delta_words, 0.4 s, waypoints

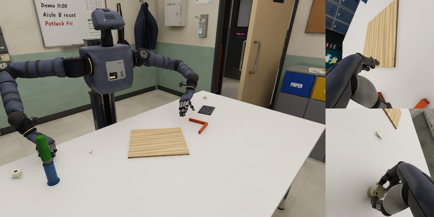R -558 600 772, 1 97 -26, 100 0 4, 13, tips 15 27 124, 15 67 124, 6 44 70, -10 40 62, -21 39 56. L 154 528 1135, 24 94 -24, 73 0 69, 96, tips 15 12 123, 21 -106 124, 4 -106 125, -13 -107 122, -28 -104 102. Camera 624, 0 41 91, 100 0 0

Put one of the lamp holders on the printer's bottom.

R up 9 close 13t501510498i502490498m500500495r500500497l500500497
